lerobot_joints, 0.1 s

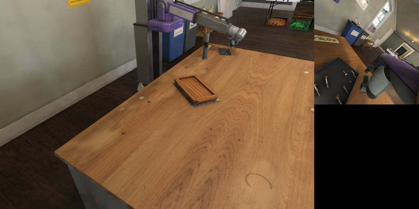R joints 6 80 284 45 -109 -119, 710 64 37, -13 24 -96, -45 85 28, 3, tips 19 37 104, 15 72 123, 6 37 86, -9 31 78, -19 32 71. Torso joints 595. Base. Camera 1205 -1810 698, -47 67 -58, 82 57 -2
{"j1.pos": 5.5, "j2.pos": 79.9, "j3.pos": 283.6, "j4.pos": 44.8, "j5.pos": -109.3, "j6.pos": -119.4, "grip.pos": 3, "thumb_x.pos": 18.8, "thumb_y.pos": 36.7, "thumb_z.pos": 103.9, "index_x.pos": 15.4, "index_y.pos": 72.0, "index_z.pos": 123.2, "middle_x.pos": 6.0, "middle_y.pos": 36.6, "middle_z.pos": 86.5, "ring_x.pos": -9.0, "ring_y.pos": 31.1, "ring_z.pos": 77.7, "little_x.pos": -19.3, "little_y.pos": 32.0, "little_z.pos": 70.7, "t1.pos": 595.0, "forward.pos": 0.0, "left.pos": 0.0, "turn_left.pos": 0.0}

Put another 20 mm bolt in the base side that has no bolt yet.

{"j1.pos": 5.5, "j2.pos": 79.8, "j3.pos": 283.9, "j4.pos": 44.8, "j5.pos": -109.3, "j6.pos": -119.4, "grip.pos": 63, "thumb_x.pos": 15.9, "thumb_y.pos": -6.5, "thumb_z.pos": 122.2, "index_x.pos": 15.9, "index_y.pos": 101.5, "index_z.pos": 119.5, "middle_x.pos": 5.9, "middle_y.pos": 35.8, "middle_z.pos": 85.9, "ring_x.pos": -9.0, "ring_y.pos": 31.1, "ring_z.pos": 77.5, "little_x.pos": -19.0, "little_y.pos": 32.1, "little_z.pos": 71.2, "t1.pos": 594.9, "forward.pos": 0.0, "left.pos": 0.0, "turn_left.pos": 0.0}
